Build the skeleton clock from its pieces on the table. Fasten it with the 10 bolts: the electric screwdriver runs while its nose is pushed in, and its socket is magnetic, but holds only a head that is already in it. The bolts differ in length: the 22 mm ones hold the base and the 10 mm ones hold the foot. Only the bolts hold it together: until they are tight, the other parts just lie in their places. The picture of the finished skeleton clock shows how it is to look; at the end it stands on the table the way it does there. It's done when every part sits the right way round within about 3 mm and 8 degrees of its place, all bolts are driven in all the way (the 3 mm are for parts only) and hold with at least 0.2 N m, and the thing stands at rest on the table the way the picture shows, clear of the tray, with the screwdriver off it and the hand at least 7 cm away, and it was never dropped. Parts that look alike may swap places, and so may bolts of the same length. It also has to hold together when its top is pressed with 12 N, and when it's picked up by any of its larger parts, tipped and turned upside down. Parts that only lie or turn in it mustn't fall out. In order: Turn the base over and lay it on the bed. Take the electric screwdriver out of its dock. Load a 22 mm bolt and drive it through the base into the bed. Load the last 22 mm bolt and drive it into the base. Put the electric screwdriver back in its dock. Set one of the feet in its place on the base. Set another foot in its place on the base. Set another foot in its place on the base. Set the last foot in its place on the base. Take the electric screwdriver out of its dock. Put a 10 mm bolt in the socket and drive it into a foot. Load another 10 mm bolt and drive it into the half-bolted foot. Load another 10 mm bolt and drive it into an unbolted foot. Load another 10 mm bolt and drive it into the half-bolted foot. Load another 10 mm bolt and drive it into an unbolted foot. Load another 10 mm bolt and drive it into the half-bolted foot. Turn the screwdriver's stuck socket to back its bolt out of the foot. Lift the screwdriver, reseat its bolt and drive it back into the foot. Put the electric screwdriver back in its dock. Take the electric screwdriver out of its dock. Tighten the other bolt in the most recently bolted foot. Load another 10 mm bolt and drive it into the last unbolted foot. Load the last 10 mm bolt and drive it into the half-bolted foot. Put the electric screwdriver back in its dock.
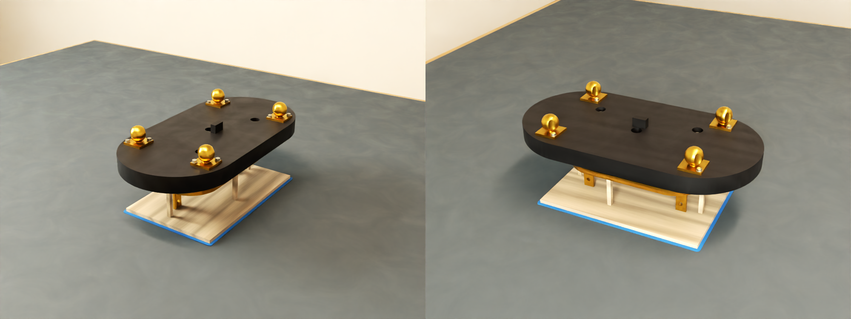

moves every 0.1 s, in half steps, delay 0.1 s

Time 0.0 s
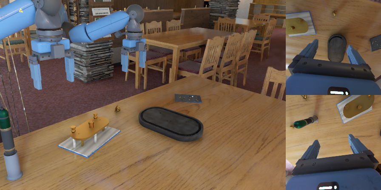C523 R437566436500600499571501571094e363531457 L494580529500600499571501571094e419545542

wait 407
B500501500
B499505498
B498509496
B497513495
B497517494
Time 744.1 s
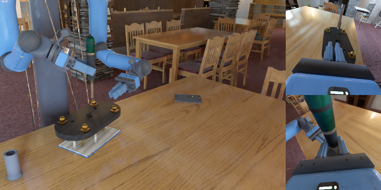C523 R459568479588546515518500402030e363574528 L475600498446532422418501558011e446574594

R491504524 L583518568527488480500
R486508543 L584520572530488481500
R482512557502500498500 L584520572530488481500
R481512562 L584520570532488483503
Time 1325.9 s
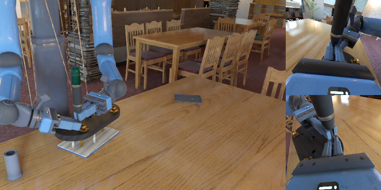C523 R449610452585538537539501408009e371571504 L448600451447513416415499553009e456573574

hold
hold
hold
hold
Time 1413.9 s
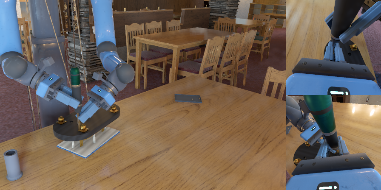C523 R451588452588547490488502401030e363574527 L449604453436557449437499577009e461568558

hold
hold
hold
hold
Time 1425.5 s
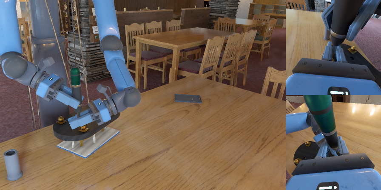C523 R451588451588547490488502401030e363574527 L441607449412529463460498592014e468558540

hold
hold
hold
hold
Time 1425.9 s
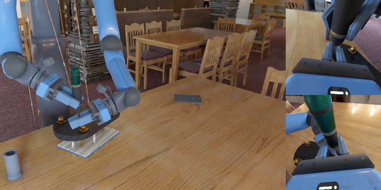C523 R451588451588547490488502401030e363574527 L441607449412529463460499592014e468558540

hold
L500494500
hold
hold
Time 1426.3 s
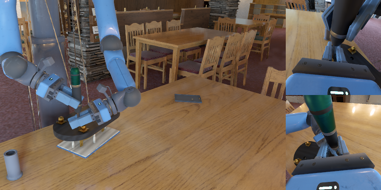C523 R451588451588547490488502401030e363574527 L441607449412529463460499592014e468558540

hold
hold
hold
hold
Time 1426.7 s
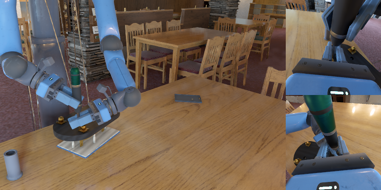C523 R451588451588547490488502401030e363574527 L441607449412529462460499592014e468558540

hold
hold
hold
hold
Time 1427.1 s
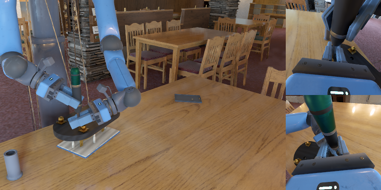C523 R451588451588547490488502401030e363574527 L441607449412529463460499592014e468558540

hold
hold
hold
hold
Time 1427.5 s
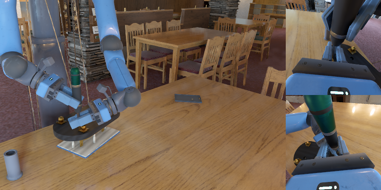C523 R451588451588547490488502401030e363574527 L441607449412529463460499592014e468558540

hold
hold
hold
hold
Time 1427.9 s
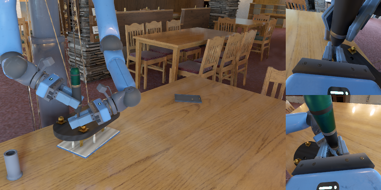C523 R451588451588547490488502401030e363574527 L441607449412529463460499592014e468558540

hold
hold
hold
hold
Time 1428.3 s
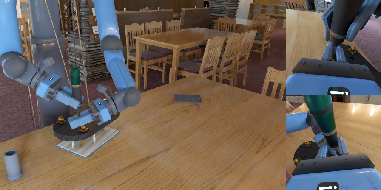C523 R451588451588547490488502401030e363574527 L441607449412529462460499592014e468558540

hold
hold
hold
hold
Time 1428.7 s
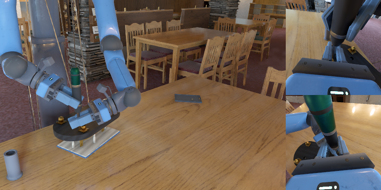C523 R451588451588547490488502401030e363574527 L441607449412529463460499592014e468558540

hold
hold
hold
hold
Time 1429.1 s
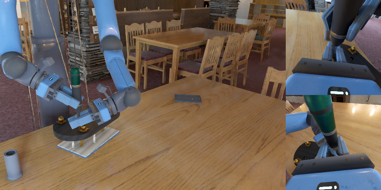C523 R451588451588547490488502401030e363574527 L441607449412529463460499592014e468558540

hold
hold
hold
hold
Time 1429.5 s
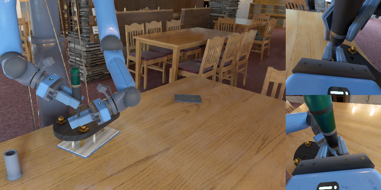C523 R451588451588547490488502401030e363574527 L441606449412529463460499592014e468558540

hold
hold
hold
L500496500498500498514
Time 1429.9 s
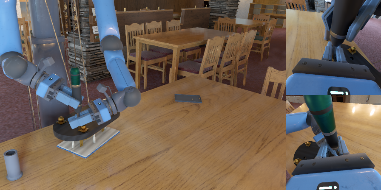C523 R451588451588547490488502401030e363574527 L441606449412529463460499592014e468558540

L500496500498500498506
hold
hold
hold
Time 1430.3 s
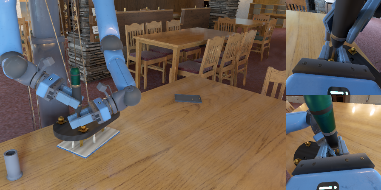C523 R451588451588547490487502401030e363574527 L441605449412529462460500592028e468558540

hold
hold
hold
hold
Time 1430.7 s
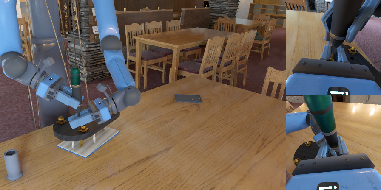C523 R451588451588547490487503401030e363574527 L441606449412530462460500592020e468558540

L498500502
L498502502
hold
hold
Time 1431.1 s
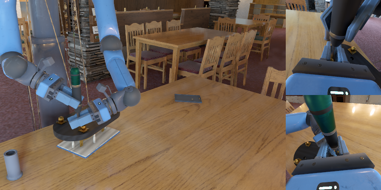C523 R451588451588547490487502401030e363574527 L441606449412530462460500592020e468558541

L500498500500500500491
hold
hold
hold
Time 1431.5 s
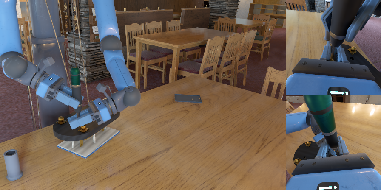C523 R451588451588547490487502401030e363574527 L441606449412530462460500592018e468558541

hold
hold
L500498502498500500496
hold
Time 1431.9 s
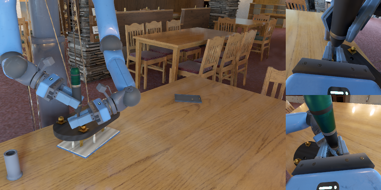C523 R451588451588547490488502401030e363574527 L441606449412530462460499592014e468558540

hold
hold
hold
hold
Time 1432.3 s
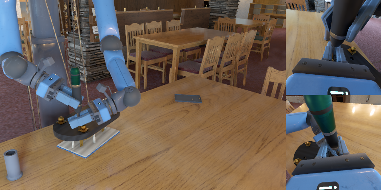C523 R451588451588547490488502401030e363574527 L441606449412529462460499592014e468558540

hold
hold
hold
hold
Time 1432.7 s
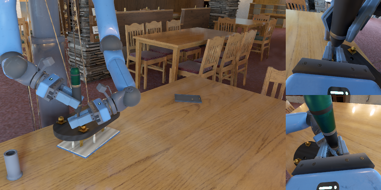C523 R451588451588547490488502401030e363574527 L441606449412529462460499592014e468558540

hold
hold
hold
hold
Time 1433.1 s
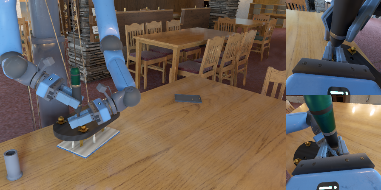C523 R451588451588547490488502401030e363574527 L441606449412529462460499592014e468558540

hold
hold
hold
hold
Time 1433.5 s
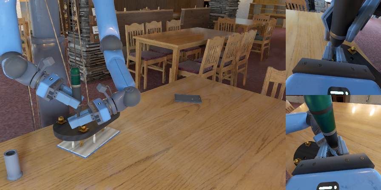C523 R451588451588547490488502401030e363574527 L441606449412529462460499592014e468558540

hold
hold
hold
hold
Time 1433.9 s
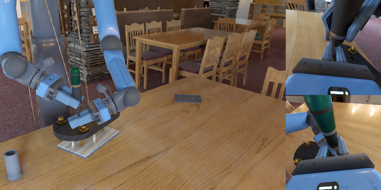C523 R451588451588547490488502401030e363574527 L441606449412529462460499592014e468558540

hold
hold
hold
hold
